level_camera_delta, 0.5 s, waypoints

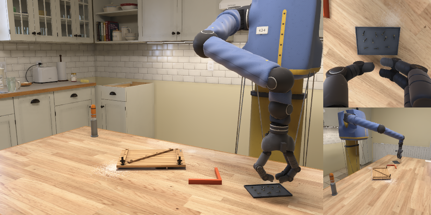R 403 452 973, 0 100 0, 100 0 5, 12, tips 0 -18 159, 15 16 160, -15 16 160. Base. Camera 523, 0 19 98, 100 0 0

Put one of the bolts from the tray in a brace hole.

R497541517501530500500t500499500i500500499m500500500 B500500500
